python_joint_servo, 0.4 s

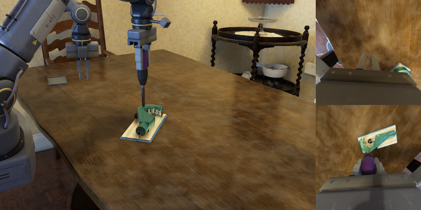R joints -28 51 -8 61 -13 76 87, 565 -24 193, 1 -1 -100, -86 -50 0, 35. L joints -34 30 -32 108 -6 48 80, 432 171 123, 0 -1 -100, 94 -34 0, 13. Torso joints 456. Base. Camera -16 -1023 511, 50 78 -37, 84 -54 1
right.servo_j([-0.495, 0.888, -0.143, 1.070, -0.230, 1.331, 1.513])
right.gripper.move(0.035)
left.servo_j([-0.601, 0.528, -0.556, 1.879, -0.109, 0.840, 1.396])
left.gripper.move(0.013)
torso.move(0.456)
base.move(0.000, 0.000, 0.000)

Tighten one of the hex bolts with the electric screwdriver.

right.servo_j([-0.494, 0.890, -0.144, 1.082, -0.232, 1.312, 1.515])
right.gripper.move(0.001)
left.servo_j([-0.602, 0.528, -0.556, 1.877, -0.109, 0.841, 1.396])
